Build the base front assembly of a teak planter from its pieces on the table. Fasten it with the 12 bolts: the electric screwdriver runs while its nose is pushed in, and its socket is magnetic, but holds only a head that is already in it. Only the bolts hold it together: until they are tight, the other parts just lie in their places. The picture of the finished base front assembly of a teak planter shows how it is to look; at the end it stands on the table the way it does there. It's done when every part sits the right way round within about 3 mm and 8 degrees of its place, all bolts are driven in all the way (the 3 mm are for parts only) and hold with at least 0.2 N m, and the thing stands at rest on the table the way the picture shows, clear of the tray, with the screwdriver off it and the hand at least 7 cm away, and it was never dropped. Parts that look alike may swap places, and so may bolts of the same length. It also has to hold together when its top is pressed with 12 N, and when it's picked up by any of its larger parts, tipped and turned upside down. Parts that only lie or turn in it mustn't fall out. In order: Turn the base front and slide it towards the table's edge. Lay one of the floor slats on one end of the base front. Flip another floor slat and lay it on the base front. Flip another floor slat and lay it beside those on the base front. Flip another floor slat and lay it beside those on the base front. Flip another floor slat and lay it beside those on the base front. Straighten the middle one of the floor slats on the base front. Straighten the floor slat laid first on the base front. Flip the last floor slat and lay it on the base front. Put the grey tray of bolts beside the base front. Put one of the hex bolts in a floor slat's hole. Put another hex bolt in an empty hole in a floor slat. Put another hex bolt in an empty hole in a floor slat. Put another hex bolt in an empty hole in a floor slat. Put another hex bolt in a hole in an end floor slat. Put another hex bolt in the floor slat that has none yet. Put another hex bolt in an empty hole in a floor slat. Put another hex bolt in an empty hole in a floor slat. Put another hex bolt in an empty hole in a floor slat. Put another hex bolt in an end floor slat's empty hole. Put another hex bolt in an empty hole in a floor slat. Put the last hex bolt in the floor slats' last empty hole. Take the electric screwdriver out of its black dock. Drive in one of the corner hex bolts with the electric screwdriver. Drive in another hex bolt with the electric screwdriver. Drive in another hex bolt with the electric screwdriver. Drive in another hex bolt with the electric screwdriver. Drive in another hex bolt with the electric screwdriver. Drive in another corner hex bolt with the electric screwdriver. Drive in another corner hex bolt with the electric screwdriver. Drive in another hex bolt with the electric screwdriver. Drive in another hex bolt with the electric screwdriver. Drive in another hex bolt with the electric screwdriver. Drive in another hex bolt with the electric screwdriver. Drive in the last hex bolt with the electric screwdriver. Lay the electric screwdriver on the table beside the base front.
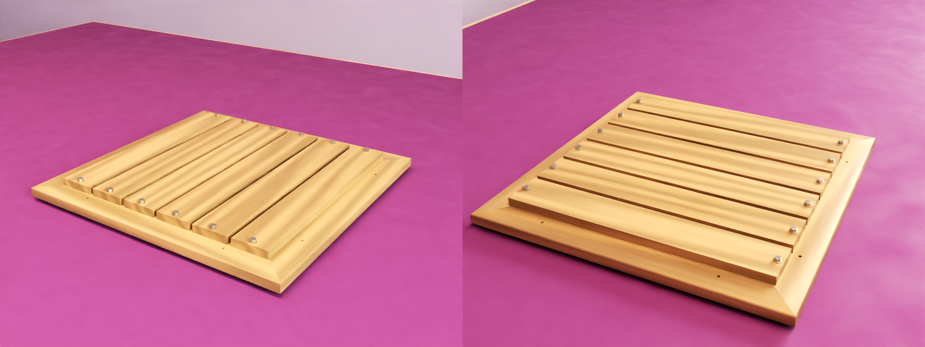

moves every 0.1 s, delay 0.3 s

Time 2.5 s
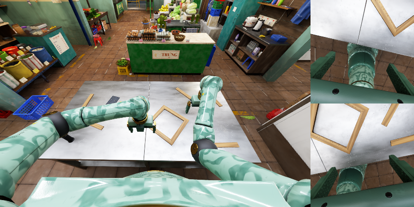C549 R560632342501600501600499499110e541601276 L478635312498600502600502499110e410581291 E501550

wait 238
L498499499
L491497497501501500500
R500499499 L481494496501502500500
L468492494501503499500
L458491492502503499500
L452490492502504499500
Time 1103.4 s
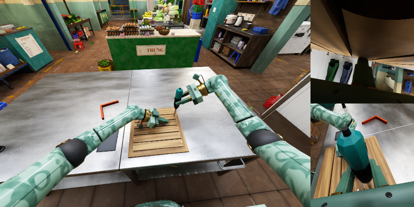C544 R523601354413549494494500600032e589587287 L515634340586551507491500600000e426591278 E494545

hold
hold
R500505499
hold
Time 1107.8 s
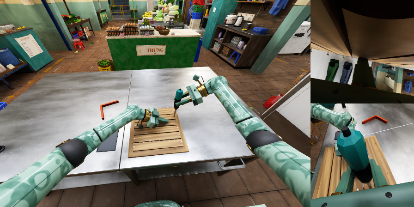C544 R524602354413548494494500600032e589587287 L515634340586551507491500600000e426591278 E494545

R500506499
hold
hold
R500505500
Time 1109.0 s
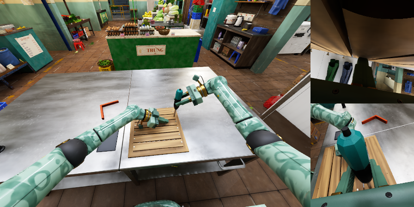C544 R524602354413548494494500600032e589587287 L515634340586551507491500600000e427591279 E494545

hold
hold
Re512490502
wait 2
R500505499
R500502499
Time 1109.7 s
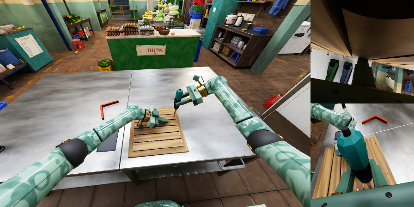C544 R524602354412548494494500600032e592585287 L515634340586551507491500600000e426591279 E494545

R501497499
R500491499
R500486498
R501483496
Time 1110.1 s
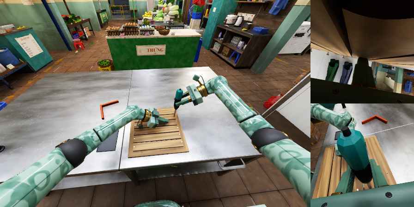C544 R524601354413548494494500600032e592584287 L515634340586551507491500600000e426591278 E494545

R501488493
R501494487
R502497480
R502499479
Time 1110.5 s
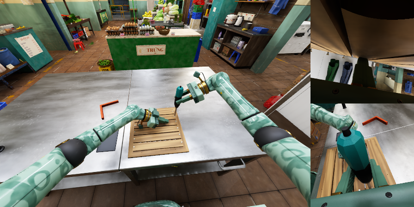C544 R524596352413550494494501600032e594582287 L515634340586551507491500600000e426591278 E494545

R501499483499499501500
R500499491
hold
hold
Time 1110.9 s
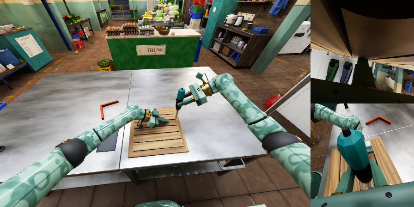C544 R524596345413550494494501600032e599584282 L515634340586551507491500600000e426591278 E494545

hold
hold
hold
hold
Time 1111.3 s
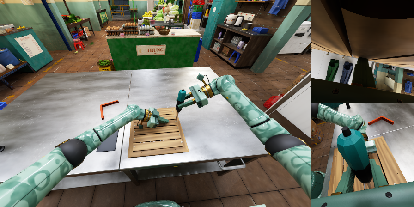C544 R524596344413549493493502600032e600584282 L515634340586551507491500600000e426591278 E494545

hold
R500499499
hold
hold
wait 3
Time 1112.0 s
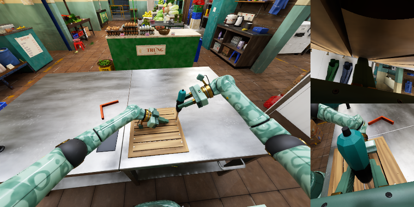C544 R524596343413549493493502600032e600584281 L515634340586551507491500600000e426591278 E494545

hold
hold
hold
hold
hold
